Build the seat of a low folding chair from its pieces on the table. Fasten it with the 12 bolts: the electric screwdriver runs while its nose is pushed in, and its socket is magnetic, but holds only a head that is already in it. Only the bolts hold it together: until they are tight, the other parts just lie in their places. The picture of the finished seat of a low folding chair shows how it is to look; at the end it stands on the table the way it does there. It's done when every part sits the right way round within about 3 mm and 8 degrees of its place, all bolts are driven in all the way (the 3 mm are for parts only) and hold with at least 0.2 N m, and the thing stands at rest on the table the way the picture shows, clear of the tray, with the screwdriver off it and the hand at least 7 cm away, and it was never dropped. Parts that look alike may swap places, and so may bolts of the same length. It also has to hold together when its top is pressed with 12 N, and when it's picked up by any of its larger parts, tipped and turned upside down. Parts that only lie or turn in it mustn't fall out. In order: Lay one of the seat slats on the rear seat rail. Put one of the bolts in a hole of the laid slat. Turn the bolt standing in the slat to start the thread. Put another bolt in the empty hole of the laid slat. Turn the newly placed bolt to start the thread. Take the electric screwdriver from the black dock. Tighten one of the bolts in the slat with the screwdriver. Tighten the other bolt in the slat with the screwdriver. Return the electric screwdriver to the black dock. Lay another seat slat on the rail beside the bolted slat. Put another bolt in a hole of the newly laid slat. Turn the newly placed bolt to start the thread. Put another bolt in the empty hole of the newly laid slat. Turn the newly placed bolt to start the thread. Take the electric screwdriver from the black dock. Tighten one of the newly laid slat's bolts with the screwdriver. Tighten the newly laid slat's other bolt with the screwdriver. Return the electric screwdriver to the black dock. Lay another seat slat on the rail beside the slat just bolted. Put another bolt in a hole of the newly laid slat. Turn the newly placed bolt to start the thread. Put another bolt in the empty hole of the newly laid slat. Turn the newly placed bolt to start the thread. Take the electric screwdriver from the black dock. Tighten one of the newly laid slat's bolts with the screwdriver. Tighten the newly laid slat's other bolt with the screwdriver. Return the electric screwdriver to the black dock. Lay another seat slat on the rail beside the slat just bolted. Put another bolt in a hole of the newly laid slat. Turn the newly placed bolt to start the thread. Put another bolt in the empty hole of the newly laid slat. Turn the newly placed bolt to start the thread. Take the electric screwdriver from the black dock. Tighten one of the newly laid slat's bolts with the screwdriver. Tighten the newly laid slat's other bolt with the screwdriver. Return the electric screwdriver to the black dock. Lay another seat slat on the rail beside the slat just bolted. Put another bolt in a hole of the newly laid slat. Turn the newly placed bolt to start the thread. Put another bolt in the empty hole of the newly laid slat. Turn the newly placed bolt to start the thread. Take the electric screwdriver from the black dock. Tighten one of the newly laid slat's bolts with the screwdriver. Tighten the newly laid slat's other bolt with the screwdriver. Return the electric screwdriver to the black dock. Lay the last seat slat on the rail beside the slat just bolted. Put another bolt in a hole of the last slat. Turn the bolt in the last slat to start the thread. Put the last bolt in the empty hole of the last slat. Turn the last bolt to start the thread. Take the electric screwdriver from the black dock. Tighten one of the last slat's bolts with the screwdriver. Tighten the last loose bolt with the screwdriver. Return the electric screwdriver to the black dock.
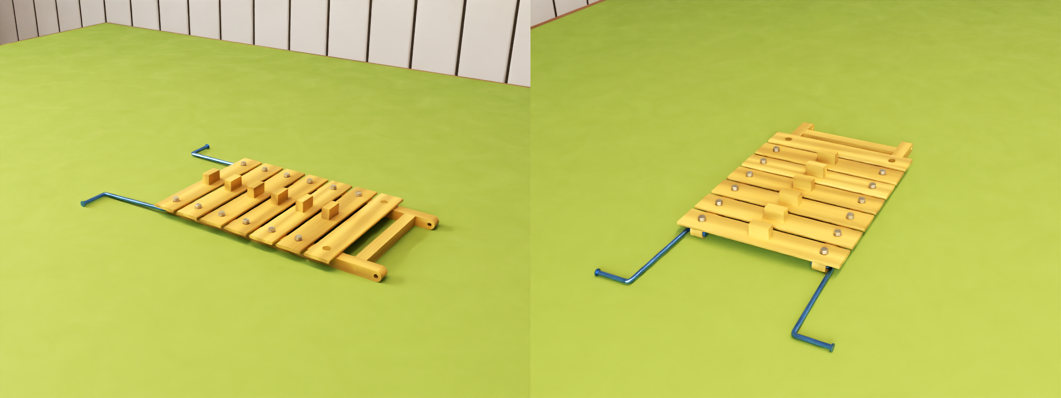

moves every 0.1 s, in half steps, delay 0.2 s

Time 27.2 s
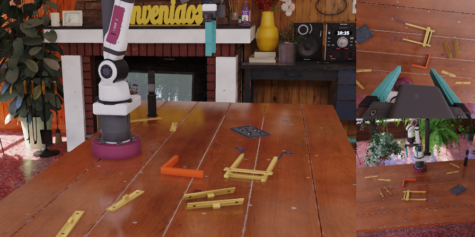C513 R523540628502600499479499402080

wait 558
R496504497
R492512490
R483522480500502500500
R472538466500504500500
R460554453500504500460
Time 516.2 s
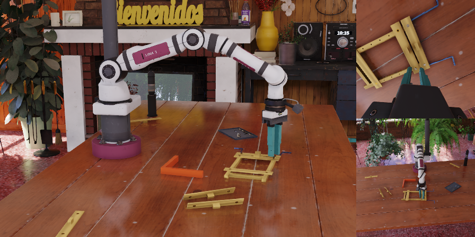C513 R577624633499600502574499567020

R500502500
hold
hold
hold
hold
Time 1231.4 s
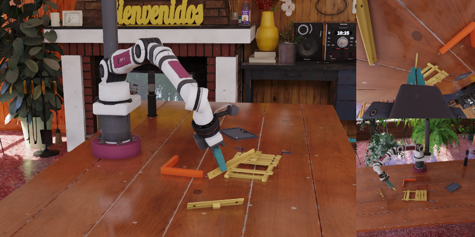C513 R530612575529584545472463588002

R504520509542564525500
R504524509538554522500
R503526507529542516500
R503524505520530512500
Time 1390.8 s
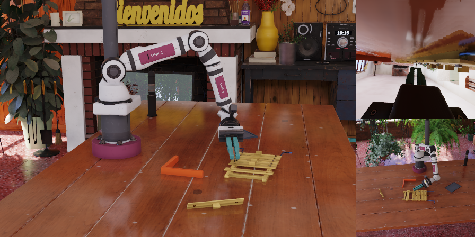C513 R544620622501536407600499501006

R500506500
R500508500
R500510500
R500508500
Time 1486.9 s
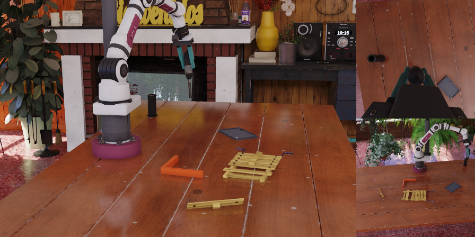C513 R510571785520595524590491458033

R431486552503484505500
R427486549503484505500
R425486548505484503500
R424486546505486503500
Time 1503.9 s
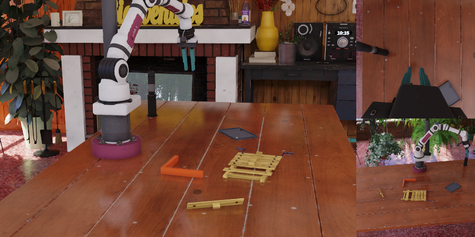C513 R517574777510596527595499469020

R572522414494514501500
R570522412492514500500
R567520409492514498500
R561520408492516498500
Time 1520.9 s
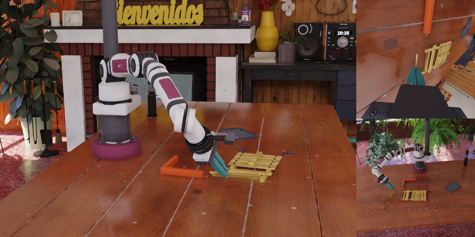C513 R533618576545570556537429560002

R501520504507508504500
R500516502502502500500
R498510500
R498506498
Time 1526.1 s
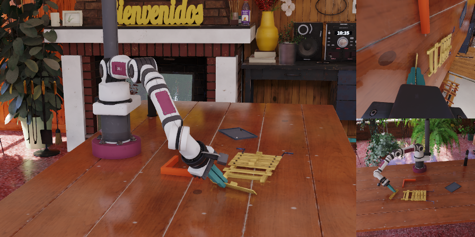C513 R532625577548567556545426551003

hold
hold
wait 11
R500502498
R499502496
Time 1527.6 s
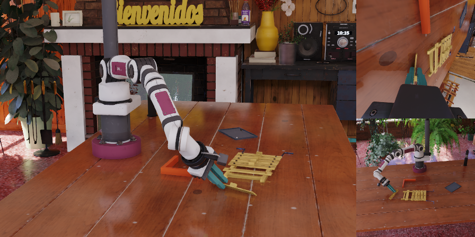C513 R532625577548567556545426551008

R493500493
R490498488
R491494486
R492488488
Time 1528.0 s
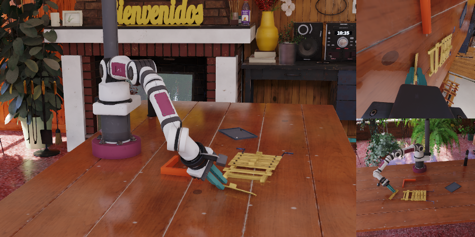C513 R531625576548567557545426551008

R492484490498496502500
R496480491492490500520
R501480494484480501500
R506484499473466501500
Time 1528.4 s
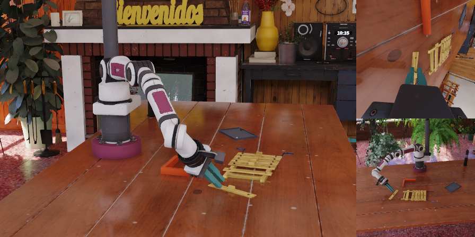C513 R529622573545569556543428554008

R508492502463452503500
R510498502455440501500
R508502500453432501500
R510502500453428501500
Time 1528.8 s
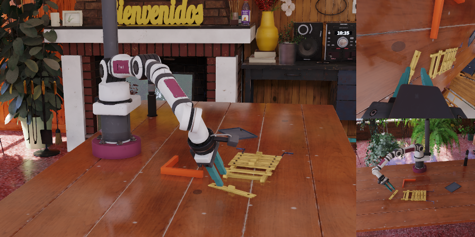C513 R531620574527583548521446581028

R513500498455426501500
R513498496457426500500
R513498496459426500500
R515498497463428501500
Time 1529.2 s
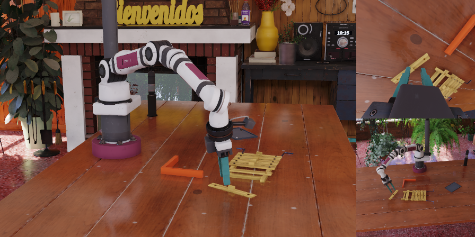C513 R533621574508595530478473594028

R515500497469438502500
R513502496475450501500
R509506498484466501500
R506510501490480500500
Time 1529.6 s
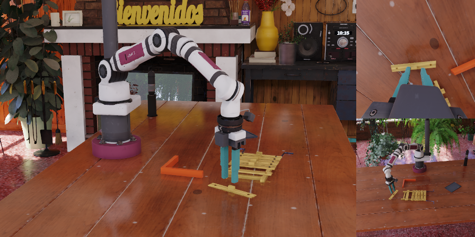C513 R535621574498600504432496573028

R504512503
R502510502
R502508500
hold
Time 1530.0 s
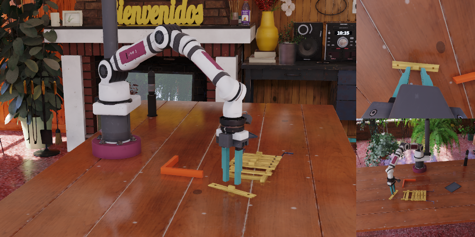C513 R536623574498600499425499566028

hold
R500500500
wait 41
R500502500
R498506500500498500500
R500508500
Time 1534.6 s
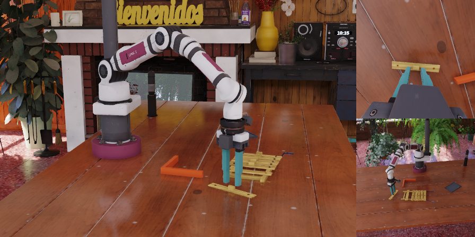C513 R536624574498600499425499567028

R500510500
R500512500
R500512500
R500508500
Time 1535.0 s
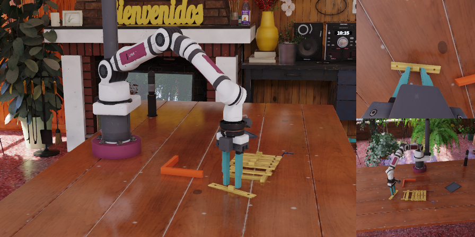C513 R536626574498600499425499566028

R500506500
hold
hold
R500500500500500500496
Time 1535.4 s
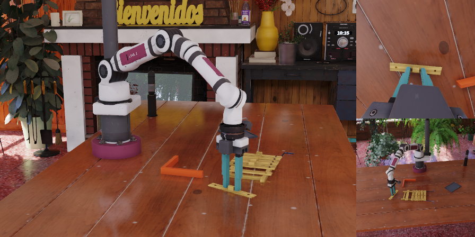C513 R536628574498600499425499566028

hold
hold
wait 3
R500500500500500500496
hold
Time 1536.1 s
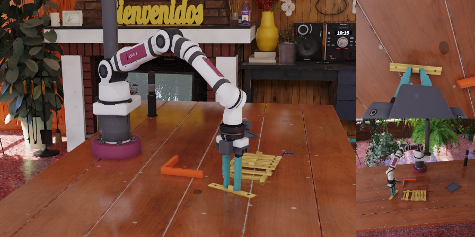C513 R536628574498600499425499566024

R500500500500500500496
hold
R500500500500500500496
hold
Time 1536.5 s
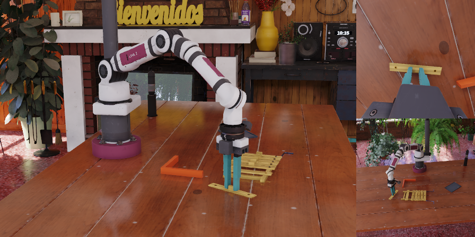C513 R536628574498600499425499566017

R500498500500500500496
hold
R500500500
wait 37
R500498500
R500494500
R498490500
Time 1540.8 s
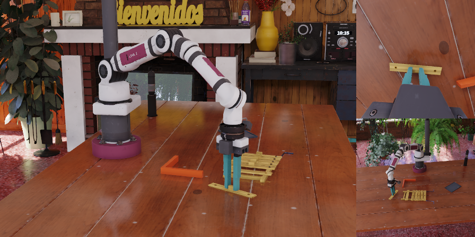C513 R536628574498600499425499566017

R498486500
R501484506
R507482518500496502500
R517482536500490502500
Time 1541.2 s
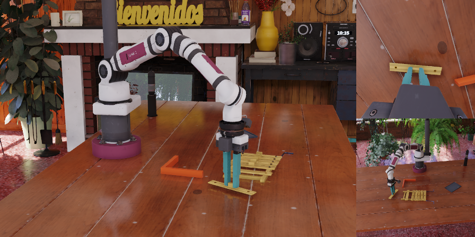C513 R536625574498600499425499566017

R528484556502486500500
R536484574502480500500
R541486590502474500500
R545486594502472500500
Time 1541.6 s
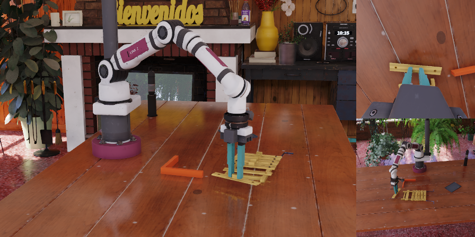C513 R541621586498600498418499558017

R544486596502472498500
R538492585502476498500
R531502571502482500500
R521512551502488500500
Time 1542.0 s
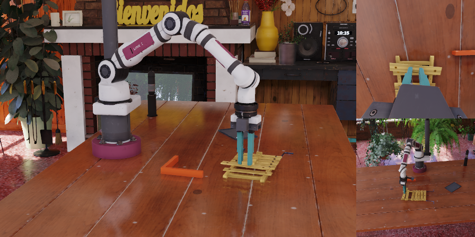C513 R550619605498600498409499541017

R511520529
R506520511
R503518505
R502514502
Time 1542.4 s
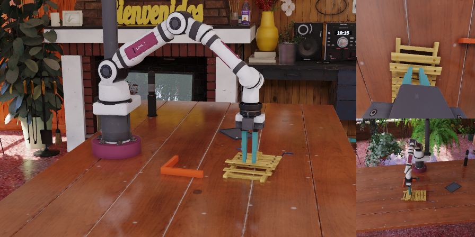C513 R553622613498600498407499536017

R500510500
R500504498
hold
hold
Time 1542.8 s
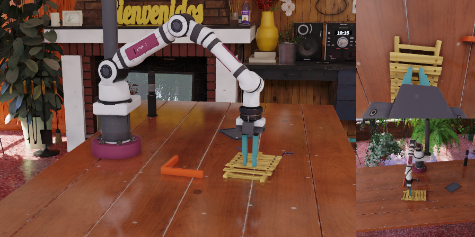C513 R553624613498600499407499536017

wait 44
R500502498
R500504498
R500506500
hold
R500502500
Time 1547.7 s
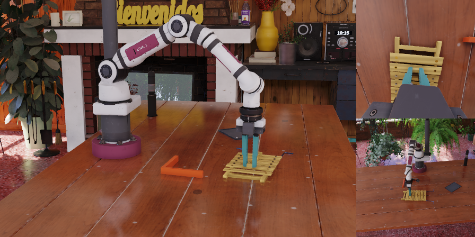C513 R553625612498600499407499536017

R500502500
hold
R500502500
hold
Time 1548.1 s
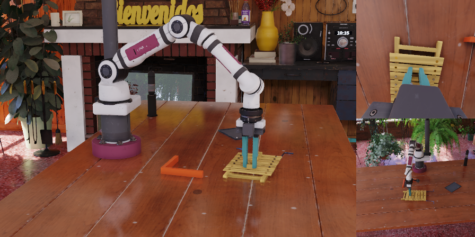C513 R553625613498600498407499536017

R500502500
hold
hold
R500504500
hold
hold
R500502500
hold
hold
hold
R500504500
hold
hold
R500502500
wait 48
R500502500500500500514
R500502500500500500509
hold
hold
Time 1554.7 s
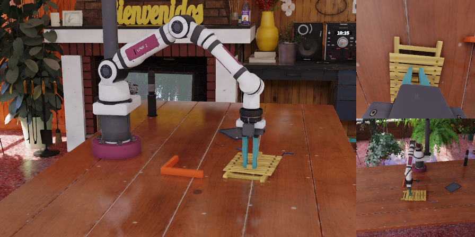C513 R553625612498600499407499536029

hold
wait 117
R500498500
R500494500
R500488502
